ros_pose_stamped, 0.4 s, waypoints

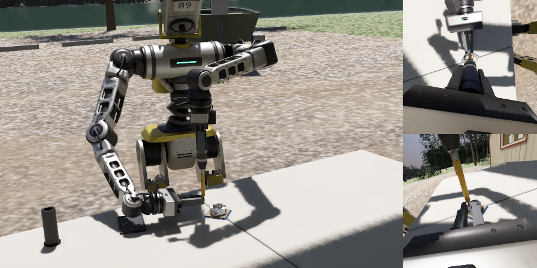R 473 -74 818, 0 100 -8, 100 0 0, 12. L 471 -62 983, 0 0 -100, -94 34 0, 33. Base. Camera 1839 -477 1435, -92 28 -27, 30 95 -3
right_pose: {position: {x: 0.4733, y: -0.0739, z: 0.8179}, orientation: {x: -0.520, y: -0.520, z: -0.480, w: 0.478}}
right_gripper: {position: 0.0118}
left_pose: {position: {x: 0.4712, y: -0.0615, z: 0.9833}, orientation: {x: -0.573, y: 0.820, z: 0.001, w: 0.000}}
left_gripper: {position: 0.0327}
base: {forward: 0.0000, left: 0.0000, turn_left: 0.000}

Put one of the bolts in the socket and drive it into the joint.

right_pose: {position: {x: 0.4731, y: -0.1127, z: 0.8240}, orientation: {x: -0.522, y: -0.608, z: -0.441, w: 0.404}}
right_gripper: {position: 0.0168}
left_pose: {position: {x: 0.4740, y: -0.0477, z: 0.9788}, orientation: {x: -0.573, y: 0.820, z: 0.002, w: 0.001}}
left_gripper: {position: 0.0000}
